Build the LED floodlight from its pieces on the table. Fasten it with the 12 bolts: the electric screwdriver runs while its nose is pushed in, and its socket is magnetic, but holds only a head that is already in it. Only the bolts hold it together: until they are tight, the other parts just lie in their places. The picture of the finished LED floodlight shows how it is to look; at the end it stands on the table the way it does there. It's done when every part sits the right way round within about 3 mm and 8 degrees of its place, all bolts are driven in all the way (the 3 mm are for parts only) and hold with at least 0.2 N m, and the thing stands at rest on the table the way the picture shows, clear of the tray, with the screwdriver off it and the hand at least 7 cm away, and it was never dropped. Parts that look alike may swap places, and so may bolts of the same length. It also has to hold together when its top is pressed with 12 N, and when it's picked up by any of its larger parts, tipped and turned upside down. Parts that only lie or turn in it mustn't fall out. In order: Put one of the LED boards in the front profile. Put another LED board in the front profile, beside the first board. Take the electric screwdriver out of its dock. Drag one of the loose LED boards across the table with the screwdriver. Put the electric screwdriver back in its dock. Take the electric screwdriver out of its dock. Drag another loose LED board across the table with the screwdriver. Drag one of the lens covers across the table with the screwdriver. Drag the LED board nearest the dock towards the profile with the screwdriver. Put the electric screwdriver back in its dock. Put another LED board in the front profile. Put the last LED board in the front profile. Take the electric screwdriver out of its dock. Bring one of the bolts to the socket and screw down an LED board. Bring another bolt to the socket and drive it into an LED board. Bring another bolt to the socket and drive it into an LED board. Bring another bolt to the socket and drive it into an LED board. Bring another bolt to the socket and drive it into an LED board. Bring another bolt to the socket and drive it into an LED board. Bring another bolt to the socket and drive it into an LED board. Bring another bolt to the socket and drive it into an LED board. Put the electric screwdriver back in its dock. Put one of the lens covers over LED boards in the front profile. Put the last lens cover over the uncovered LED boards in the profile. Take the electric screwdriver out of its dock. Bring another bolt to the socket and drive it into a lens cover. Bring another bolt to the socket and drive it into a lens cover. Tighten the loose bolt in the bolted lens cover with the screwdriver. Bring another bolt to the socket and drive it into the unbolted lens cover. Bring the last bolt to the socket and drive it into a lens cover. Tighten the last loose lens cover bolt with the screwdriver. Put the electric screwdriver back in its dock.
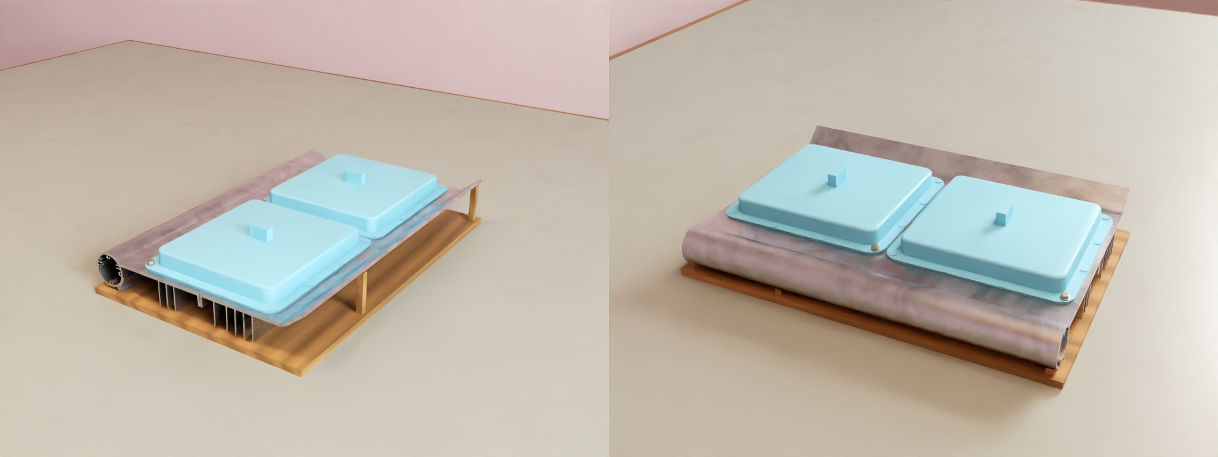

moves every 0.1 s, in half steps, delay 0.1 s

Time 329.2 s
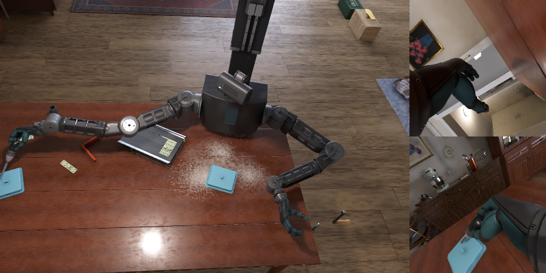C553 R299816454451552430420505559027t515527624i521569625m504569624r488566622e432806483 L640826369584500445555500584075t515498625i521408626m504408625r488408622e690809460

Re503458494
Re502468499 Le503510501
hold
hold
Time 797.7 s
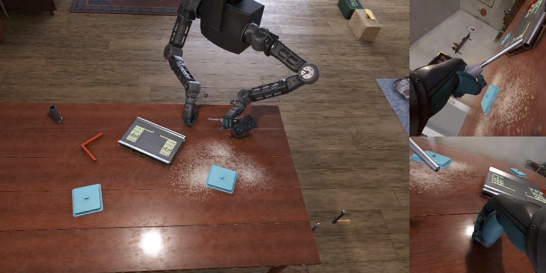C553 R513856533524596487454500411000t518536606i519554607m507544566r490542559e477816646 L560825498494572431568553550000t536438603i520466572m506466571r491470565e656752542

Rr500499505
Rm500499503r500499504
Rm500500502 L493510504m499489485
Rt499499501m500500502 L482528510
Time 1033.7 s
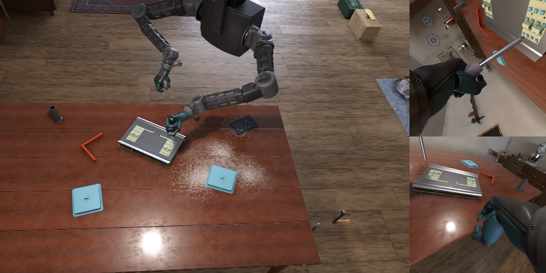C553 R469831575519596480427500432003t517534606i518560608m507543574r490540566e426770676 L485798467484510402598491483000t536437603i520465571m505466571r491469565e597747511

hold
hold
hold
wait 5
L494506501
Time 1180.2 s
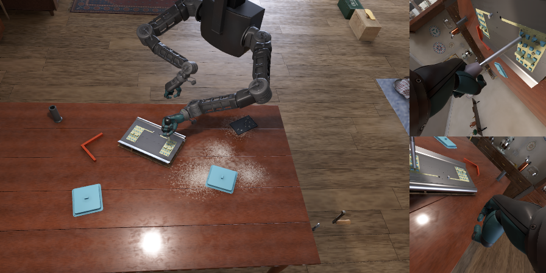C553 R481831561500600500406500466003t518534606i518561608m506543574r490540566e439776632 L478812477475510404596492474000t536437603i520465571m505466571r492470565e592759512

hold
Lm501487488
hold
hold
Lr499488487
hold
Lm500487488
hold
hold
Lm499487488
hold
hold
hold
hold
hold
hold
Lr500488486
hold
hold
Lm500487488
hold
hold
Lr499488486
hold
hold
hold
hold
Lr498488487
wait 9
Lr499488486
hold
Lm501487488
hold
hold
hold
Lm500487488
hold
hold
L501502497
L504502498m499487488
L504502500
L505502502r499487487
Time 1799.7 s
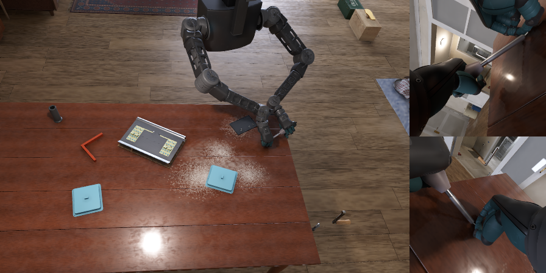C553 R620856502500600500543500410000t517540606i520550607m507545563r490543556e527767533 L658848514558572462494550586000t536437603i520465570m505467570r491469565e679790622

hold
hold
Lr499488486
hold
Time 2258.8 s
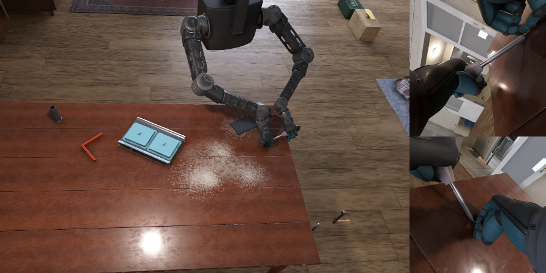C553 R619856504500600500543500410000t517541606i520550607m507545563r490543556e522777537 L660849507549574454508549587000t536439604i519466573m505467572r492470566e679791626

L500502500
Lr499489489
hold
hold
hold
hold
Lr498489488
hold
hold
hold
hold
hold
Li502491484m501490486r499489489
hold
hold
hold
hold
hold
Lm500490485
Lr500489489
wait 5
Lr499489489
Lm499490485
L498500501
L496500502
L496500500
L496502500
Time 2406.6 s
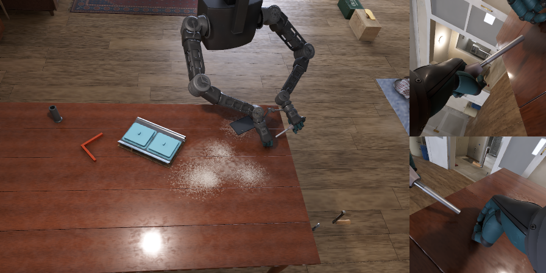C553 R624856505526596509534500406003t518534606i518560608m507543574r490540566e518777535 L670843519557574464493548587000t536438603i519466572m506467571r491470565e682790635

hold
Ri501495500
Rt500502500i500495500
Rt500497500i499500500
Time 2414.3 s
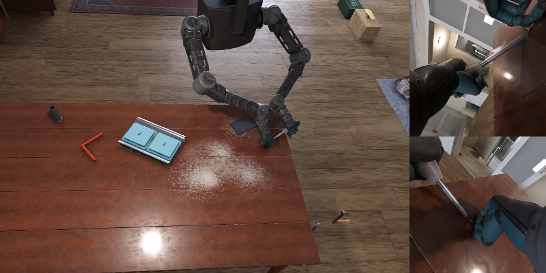C553 R619856504500600500544500410000t517539605i519551607m506544566r490542559e524772535 L663849516557574464493548587000t536438603i520465572m505467571r491470565e677795631

hold
Lm500489490
hold
Lm499489489
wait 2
R501502502t501504498i501496498 L500500496500504500500i501490485
R500500504t502511494i502490494r500500501 L500500475500520500500e512484493
R501498506t503518489i504484489r500500499 L501500461500532500500
R504498503t503520487i504482487m500500498 L500500470500524500500m500489490
R504498500t503520486i504482486m500500497r500501498 L493500488
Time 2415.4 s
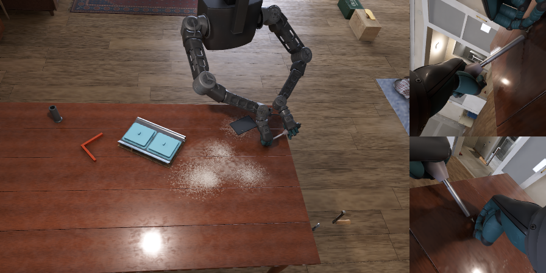C553 R619856504500600500544500410000t518540605i520550606m506544566r490542559e524773534 L663849511552574457504548587000t536438603i519466572m505467571r491470565e679793630

R503500501t503521486r500501498 L491502496
R504502503t504521485m500501498 L495502498
R503502501 L497500499
R500504500t504521485 L497500499
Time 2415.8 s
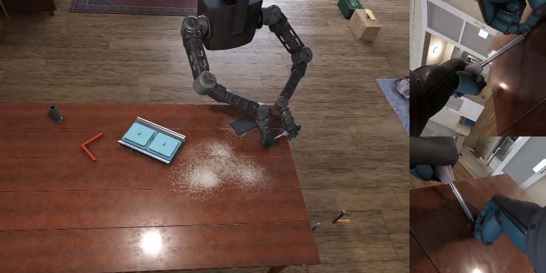C553 R620856505500600500544500410000t517541606i520550607m506545563r490543556e525773535 L662849509549574454507549587000t536438603i519466572m505467571r491470565e678793629

hold
Li502490486
hold
Rr500500499
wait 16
Li501490486
hold
hold
hold
hold
hold
hold
hold
hold
L498498501
hold
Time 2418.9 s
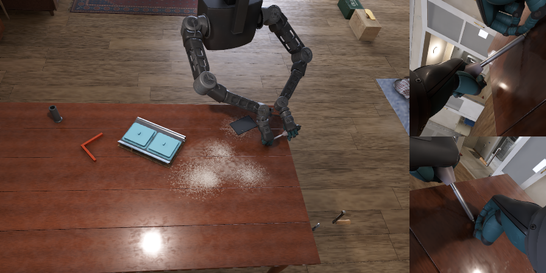C553 R620856505500600500544500410000t517541606i520550607m506545563r490543555e525773535 L661849509549574455507549587000t536438603i519465572m505467571r491470565e678793629

L498500501
hold
L498502501
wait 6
Li502490486
hold
hold
hold
hold
hold
Lm500489489
hold
hold
hold
Li502491485
hold
hold
hold
hold
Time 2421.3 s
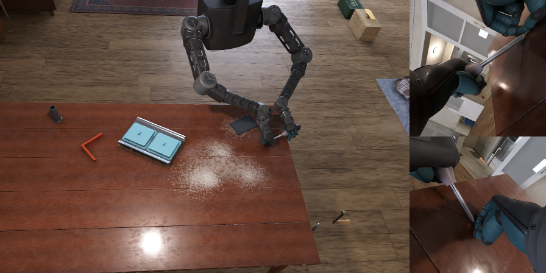C553 R620856505500600500544500410000t517541606i520550607m506545563r490543555e525773535 L661849509549574455507549587000t536438603i519465572m506467571r491470565e678793629

hold
hold
hold
Li501490485
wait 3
L498500501
hold
L496500500
hold
L496502500
L496500500
L493500499
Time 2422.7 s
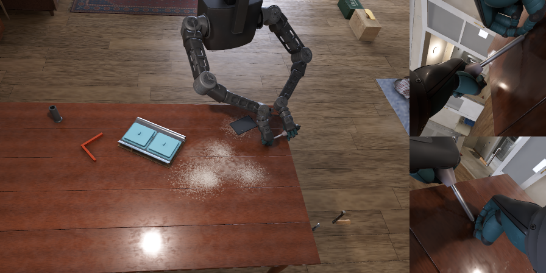C553 R621856505500600500544500410000t517541606i520550607m506545563r490543555e525773535 L661849509549574455507549587000t536438603i519465572m506467571r491470565e678793629

hold
L497496499501500497500
L497494499
hold
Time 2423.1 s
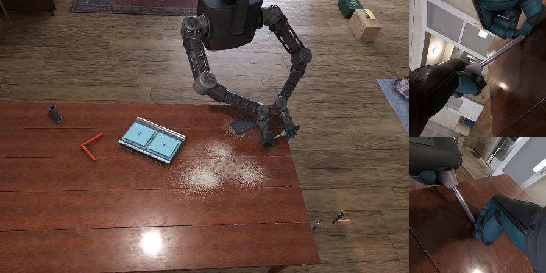C553 R620856505500600500544500410000t517541606i520550607m506545563r490543555e525773535 L660849509549574455507549587000t536438603i519466572m506467571r491470565e678793629

L499496498m500489490
L500496500
hold
hold
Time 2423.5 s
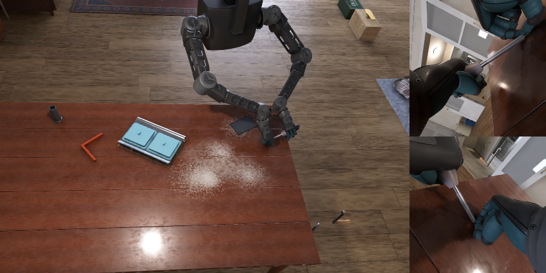C553 R620856505500600500544500410000t517541606i520550607m506545563r490543555e525773535 L659848509550574455508548587000t536438603i519466572m506467571r491470565e678793629

hold
hold
hold
hold
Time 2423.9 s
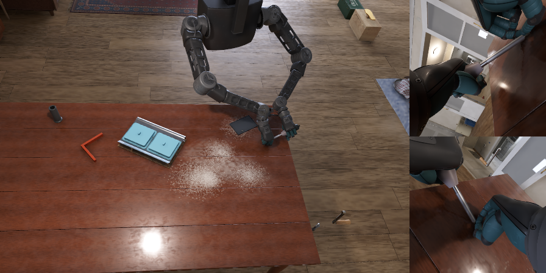C553 R620856505500600500544500410000t517541606i520550607m506545563r490543555e525773535 L659848509550574455508548587000t536438603i519466572m506467571r491470565e678793629

Li502490486
hold
Lm499489490
hold
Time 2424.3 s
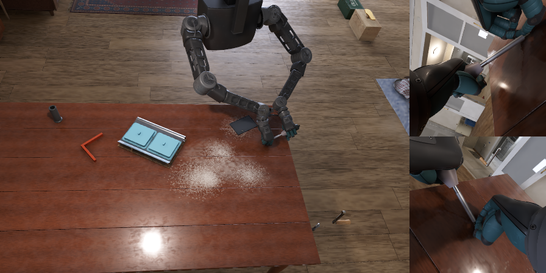C553 R620856505500600500544500410000t517541606i520550607m506545563r490543555e525773535 L659848509550574455508549587000t536438603i520465572m506467571r491470565e678793629

hold
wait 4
Lm500489490
hold
hold
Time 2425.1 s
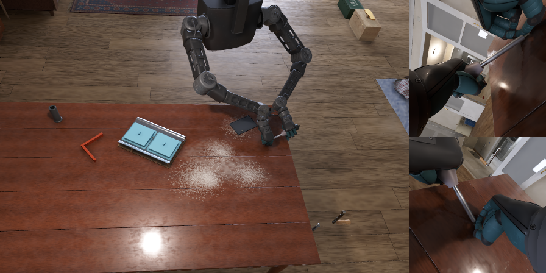C553 R620856505500600500544500410000t517541606i520550607m506545563r490543555e525773535 L659848509550574455508549587000t536438603i520465572m505467571r491470565e678793629

hold
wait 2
Lm500489489
hold
hold
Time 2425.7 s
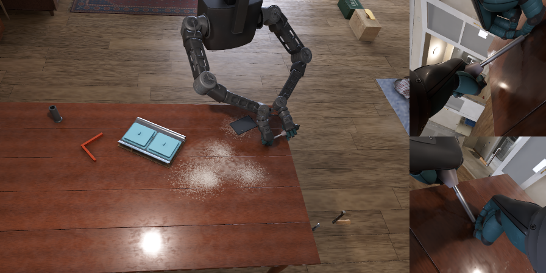C553 R620856505500600500544500410000t517541606i520550607m506545563r490543555e525773535 L659848509550574455508549587000t536438603i520465572m505467571r491470565e678793629

hold
hold
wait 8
Li501490485
hold
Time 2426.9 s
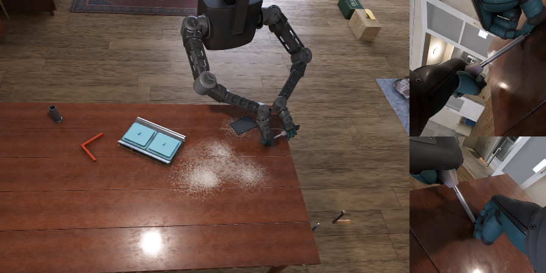C553 R620856505500600500544500410000t517541606i520550607m506545563r490543555e525773535 L659848509550574455508549587000t536438603i520465572m505467571r491470565e678793629

hold
hold
Lm501489490
hold
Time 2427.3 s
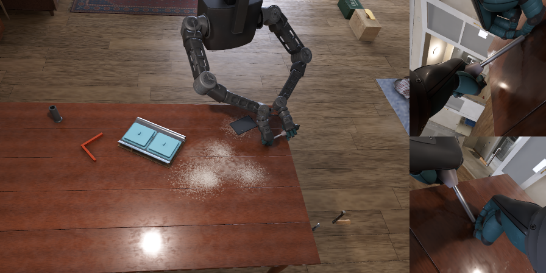C553 R620856505500600500544500410000t517541606i520550607m506545563r490543555e525773535 L659848509550574455508549587000t536438603i519466572m505467571r491470565e678793629

hold
hold
hold
Lm500489490
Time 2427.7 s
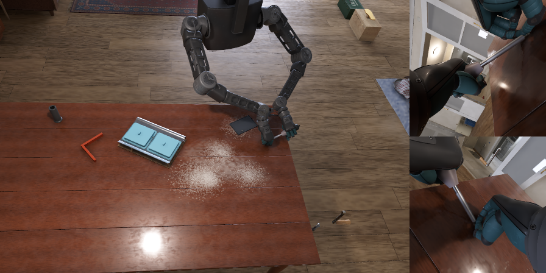C553 R620856505500600500544500410000t517541606i520550607m506545563r490543555e525773535 L659848509550574455508549587000t536438603i519465572m506467571r491470565e678793629

hold
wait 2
Lm499489489
hold
hold
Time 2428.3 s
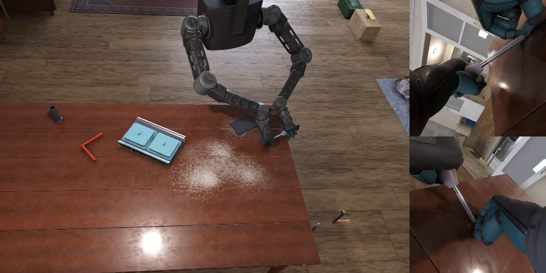C553 R620856505500600500544500410000t517541606i520550607m506545563r490543555e525773535 L659848509550574455508549587000t536438603i519466572m505467571r491470565e678793629

L500498500
L504496500
L508494502i502490486
R495504498 L512496505m500489490
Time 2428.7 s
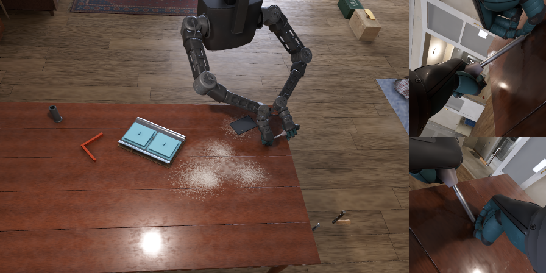C553 R620856505500600500544500410000t517541606i520550607m506545563r490543555e525773535 L660848509550574455507548587000t536438603i519466572m505467571r491470565e678793629

R492504498 L512498505
R491504496 L511500503
L509502504
R494504497 L508506502
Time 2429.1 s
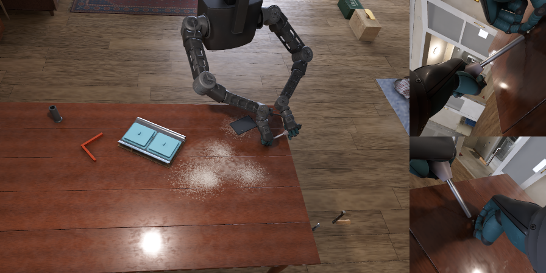C553 R620856504500600500544500410000t517541606i520550607m506545563r490543555e524773535 L663848510550574455508549587000t536438603i520465572m505467571r491470565e679792630

L507504501
hold
L501500502
hold
hold
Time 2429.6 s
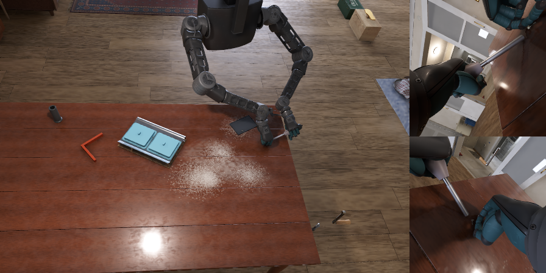C553 R619856504500600500544500410000t517541606i520550607m506545563r490543555e524773534 L664849510550574455507549587000t536438603i520465572m505467571r491470565e679792631

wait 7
Lr499489488
hold
hold
Lr499490487
hold
hold
hold
hold
Li501491485
Lm501489489
hold
hold
Lm500489489
hold
hold
hold
hold
Li502491485
hold
Lm499489489
hold
Lr499490486
hold
hold
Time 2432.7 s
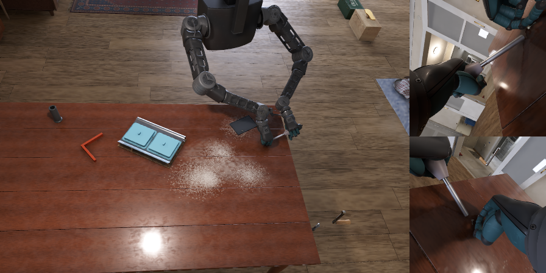C553 R619856504500600500544500410000t517541606i520550607m506545563r490543555e524773534 L664849510550574455507549587000t536438603i519465572m506467571r491470565e679792631

hold
hold
Lm500489489r500490487
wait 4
Lr499490487
hold
hold
hold
Lm500489490
hold
Li501490486
hold
hold
R496500497 L502498504502498499500
R491490496 L507490512502492499500
R491484496 L514484522500488500500
L519480526500484500500e511490512
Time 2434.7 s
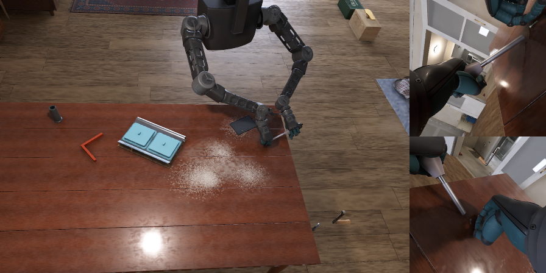C553 R618854503500600500544500410000t517541606i520550607m506545563r490543555e522772534 L665847513552574457503548588000t536438603i519465572m506467571r491470565e680792632

R500498500 L520480528500482500500
L520478528500484500500
L515484524500488500500
hold
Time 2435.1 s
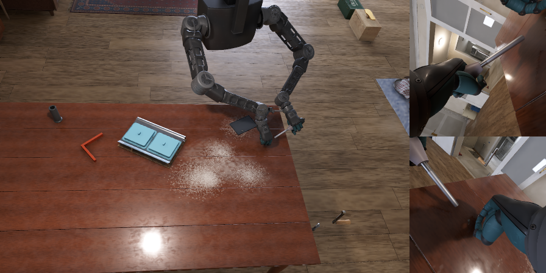C553 R618854504500600500544500410000t517541606i520550607m506545563r490543555e522772534 L670843519557574463493549587000t536438603i519465572m506467571r491470565e682790635

hold
hold
L500498500
L501498502501498502500
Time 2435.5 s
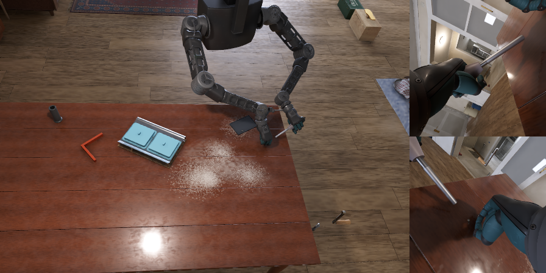C553 R618854503500600500544500410000t517541606i520550607m506545563r490543555e522772534 L670843519557573464493549587000t536438603i519465572m506467571r491470565e682790635

Lr499490487
hold
R500496500
R501482502499502498500e499486494
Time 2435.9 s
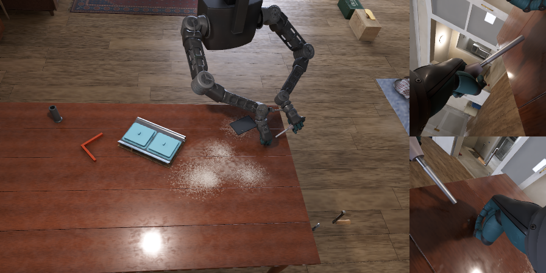C553 R618854504500600500544500410000t517541606i520550607m506545563r490543555e522772534 L670843519557574464492548587000t536438603i519465572m506467571r491470565e682791635

R506470506500508496500t503520486i504483486r500500501
R510466515502530487500t503514491i503488491m500499503r500499503
R511470524503552480500t501503497i500500498m500497506r500497506
R507484526504562478500t500494500i499509500m500500507r500499506e513522511 Li502490486
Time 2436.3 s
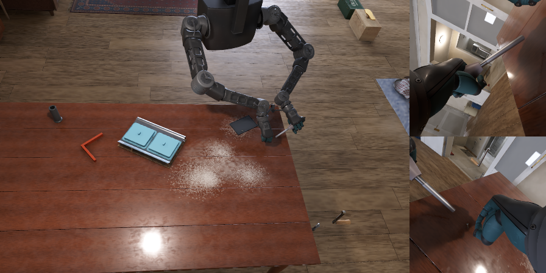C553 R620847507509600500524498403000t517541606i519551607m506544566r490541559e522771533 L670843519557574464492548587000t536438603i519465572m506467571r491470565e682791635

R499498519503566476500i499509501m500500505r500499506
R489506508501566477500t500494501i499507501r500500505
R484514504498558480500m500500502e510528518
R487520500498538488500m500500502
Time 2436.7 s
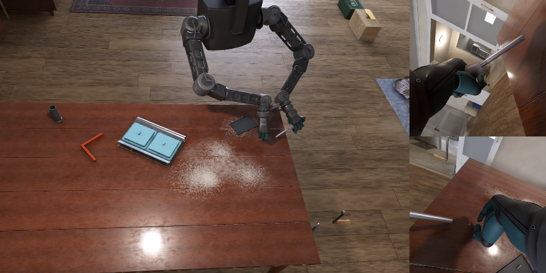C553 R618848509524597493477499403002t517534606i518560608m506544571r490541566e524778537 L670843519557574464492548587000t536438603i520465572m506467571r491470565e682791635

R493522499499520494500m500500502
Rm500500502
R500504500500502500500m500500502
hold
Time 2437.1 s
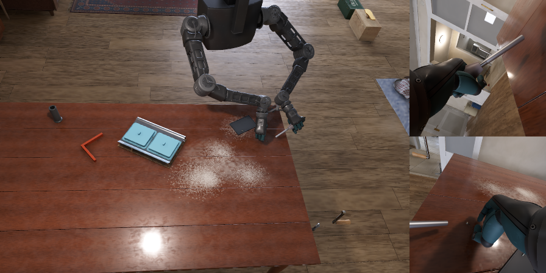C553 R617850509526596491469499405003t517534606i518560608m506544573r490541566e525780538 L670843519557574464492548587000t536438603i520465572m506467571r491470565e682791635

R500502500
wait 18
R504500498
R515506494
R527512490
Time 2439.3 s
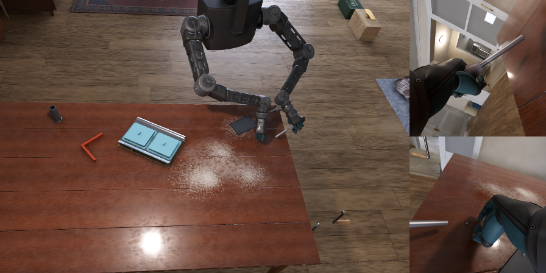C553 R618851509526596491469499405003t517534606i518560608m506544574r490541566e525780538 L670843519557574464492548587000t536438603i520465572m506467571r491470565e682791635

R527516490502500499500
R517516493
R507516496
R504516498
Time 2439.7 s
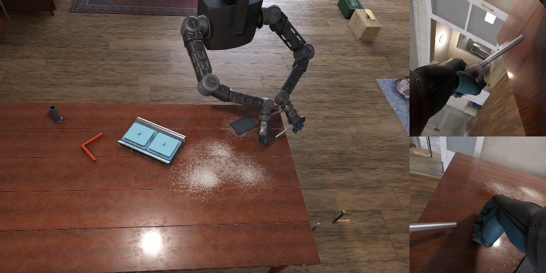C553 R622854507526596492469500405003t517534606i518560608m506544574r490541566e531781541 L670843519557574464492548587000t536438603i520465572m506467571r491470565e682791635

R501510497
R499504498
hold
Ri500500501
Rt500500501
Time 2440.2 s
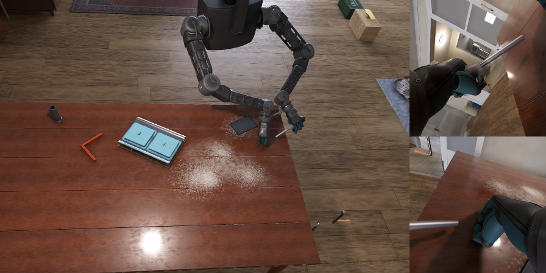C553 R623856507526596491469500405003t517534606i518560608m506544574r490541566e531782542 L670843519557574464492548587000t536438603i520465572m506467571r491470565e682791635

hold
Rt500503501i500497501
Rt500504500i500495500
hold
Rt500502500i501495500
Ri501495500 Li501490485
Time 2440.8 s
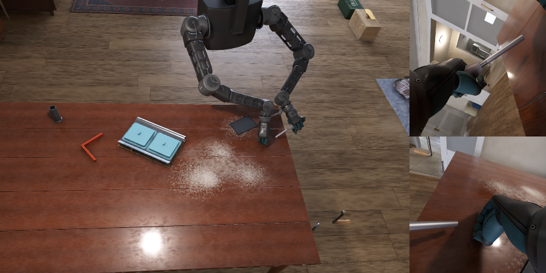C553 R623856507526596491469500405000t518538606i519555608m506544574r490541566e531782542 L670843519557574464492548587000t536438603i520465572m506467571r491470565e682791635

Rt500497500i500499500
Rt500500499i500499499m500500499r500500499
Rt500501498i500499498m500500497r500500497
Rt500503499i500498499
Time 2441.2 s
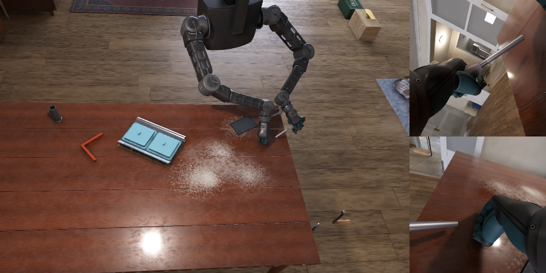C553 R623856507526596491469500405000t518537606i519553607m506544573r490541565e531782542 L670843519557574464492548587000t536438603i519465572m505467571r491470565e682791635

R498498501m500500497r500500497
R500492500t500501500i500498500m500500497r500500497 Lm500489489
R502484499t500501500m500500497 Lr499490488
R502478499i500498500m500500497r500501498
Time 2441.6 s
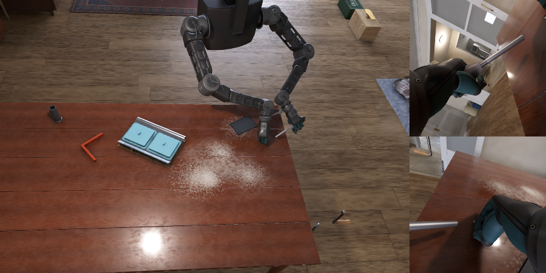C553 R623854507526596492469500405000t518538605i519552607m507544569r490541561e531782541 L670843519557574464492548587000t536438603i519466572m506467571r491470565e682791635

R502478499t500502500r500501498
R502482499m500500498
R500488500i500498499
Rt500502499
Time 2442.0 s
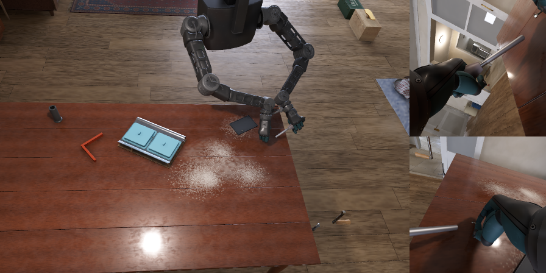C553 R623851507526596491469500405000t518539606i519551607m507544566r490542559e530780540 L670843519557574464492548587000t536438603i519465572m506467571r491470565e682791635

Rt500502499i500498499
L500500500500500500500
hold
hold
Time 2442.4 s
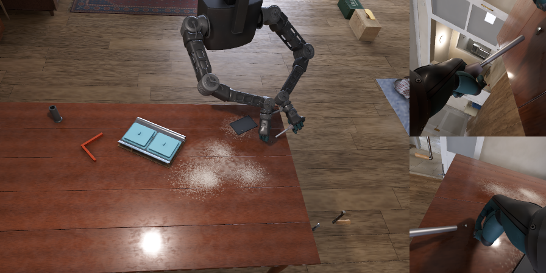C553 R623851507526596491469500405000t518539606i519551607m507544566r490542559e530780540 L670843519557574464492548587000t536438603i519465572m506467571r491470565e682791635

hold
Lr499490487
Li502490486
hold
hold
hold
R502500499
hold
hold
hold
hold
hold
hold
hold
hold
Lr500490487
hold
Lm499489490
hold
hold
Lr499490487
hold
Lm500489490
hold
hold
hold
Lm500489489
hold
hold
hold
hold
hold
hold
Li501491485
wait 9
Li502490485
hold
Lr499490486
hold
hold
hold
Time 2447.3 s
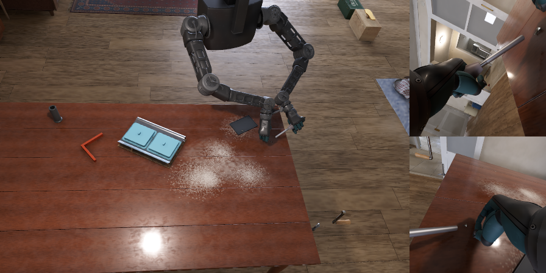C553 R623851507526596492469500405000t518539606i519551607m507544566r490542559e530780540 L670843519557574464492548587000t536438603i520466572m505467571r491470565e682791635

hold
hold
Lm501489490r499490487
hold
hold
hold
hold
Lm500489489
hold
hold
Lm499489490
hold
hold
hold
hold
Li501490486
hold
hold
hold
hold
Li502490486
hold
hold
hold
hold
Lm500489489
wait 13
Lm501489490
hold
hold
Lm500489490
hold
hold
hold
hold
hold
Lm499489490
Lr500489488
hold
hold
Lm500489489r499490487
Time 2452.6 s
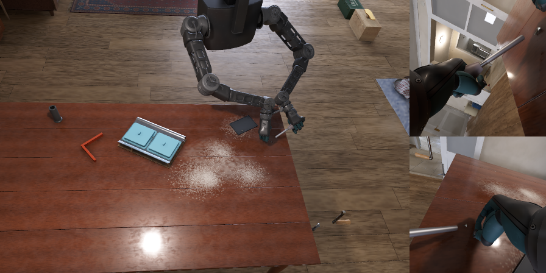C553 R623851507526596492469500405000t518539606i519551607m507544566r490542559e530780540 L670843519557574464492548587000t536438603i519465572m505466571r491470566e682791635

hold
hold
hold
hold
hold
hold
hold
Li501491485
hold
hold
hold
hold
hold
Lr499490486
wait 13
L513490507i502490486r499490487
L528480514
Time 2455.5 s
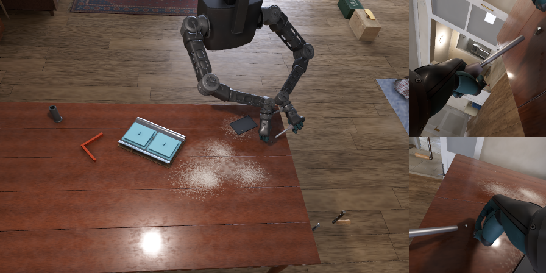C553 R623851507526596491469500405000t518539606i519551607m507544566r490542559e530780540 L670843519557574464492548587000t536438603i519466572m505467571r491470565e683790636

R502500499 L540474519
L541472521
L528480514
L512490505
